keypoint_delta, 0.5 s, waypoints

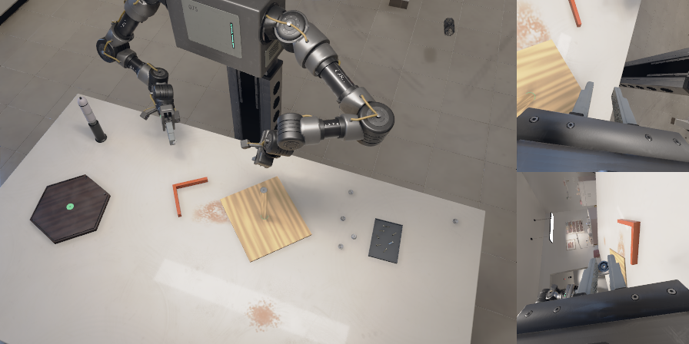R -351 1272 1006, 25 19 -95, -17 97 15, 18. L -36 1196 884, -35 83 44, 27 -36 89, 32. Base. Camera 1402, -2 83 56, 100 3 0

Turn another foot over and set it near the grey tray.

R561500478438455495480441484 L393495497483466526467469534 B500500500
